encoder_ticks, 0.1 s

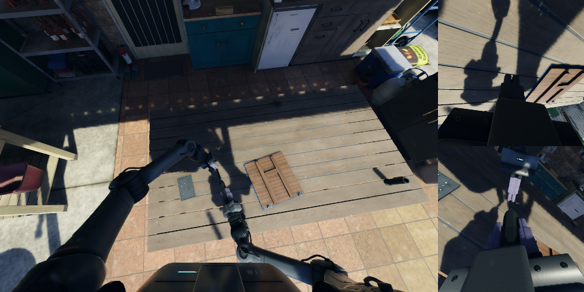R joints -11 23 -77 85 57 0 -23, 271 -34 150, 89 30 -35, 46 -59 67, 29. L joints 40 15 -73 53 -54 -9 132, 433 24 96, -11 -45 -89, 43 -83 37, 2. Torso joints 735. Base. Head 0 69. Camera 216 0 1002, 36 0 -93, 0 -100 0
1927,2308,1167,3013,2695,2045,1789,29,2508,2214,1219,2646,1435,1947,3552,2,735,0,0,2048,2049,2830

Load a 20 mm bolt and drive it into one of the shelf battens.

1928,2307,1167,3013,2696,2046,1790,0,2503,2219,1221,2660,1434,1942,3557,0,735,0,0,2048,2049,2830
